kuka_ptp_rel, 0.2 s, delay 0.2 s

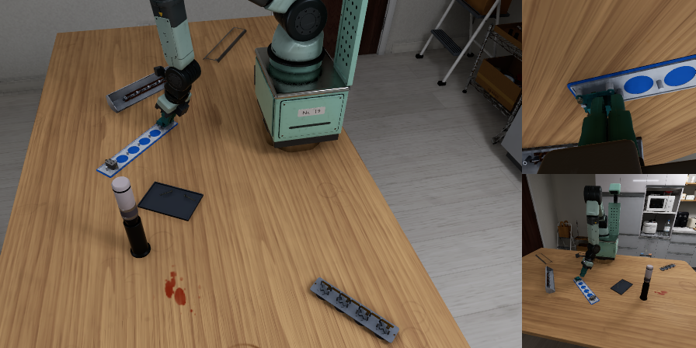R joints -6 52 -2 133 -134 29 8, 385 -83 50, 29 -35 -89, 75 66 -1, 6. Camera 345 1025 859, -17 -70 -70, -98 22 2

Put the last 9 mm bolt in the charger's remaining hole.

GRIP(0.2)
